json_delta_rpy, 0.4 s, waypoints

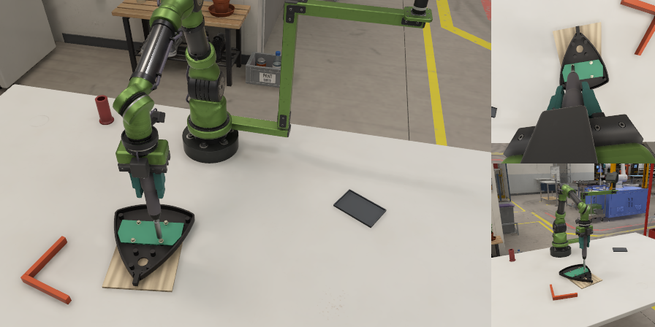R 404 -1 200, 0 0 -100, 20 -98 0, 35. Camera 1006 356 878, -72 -18 -67, -24 97 0

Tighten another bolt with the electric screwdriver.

{"arm": {"position": {"x": -0.1, "y": 0.4, "z": -9.3}, "rotation": {"roll": 0.1, "pitch": 0.0, "yaw": 0.0}, "grip": 0.00}}
